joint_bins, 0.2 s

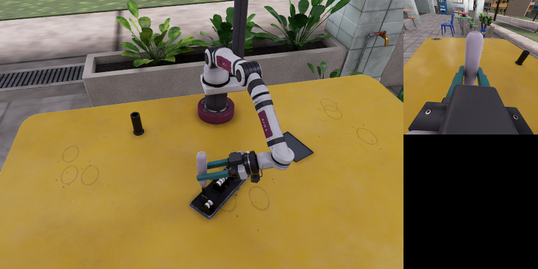R joints -8 68 57 -104 118 89, 481 -152 167, -21 -93 -30, -98 22 0, 29. Camera 1053 -237 860, -73 11 -68, 18 98 -2

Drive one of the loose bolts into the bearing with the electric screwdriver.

128 128 129 128 128 129 0
